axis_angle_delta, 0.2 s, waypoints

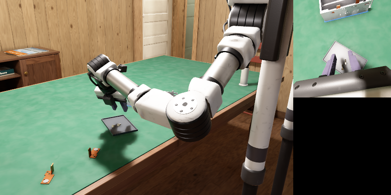R 629 159 833, 21 -52 -83, -93 -37 0, 34. Base. Camera -82 785 1224, 63 -69 -35, -74 -68 0

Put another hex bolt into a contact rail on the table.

position: -1.1 3.9 -1.4; rotation: -0.94 -0.34 0.08 6.5
base: 0.0 0.0 0.0
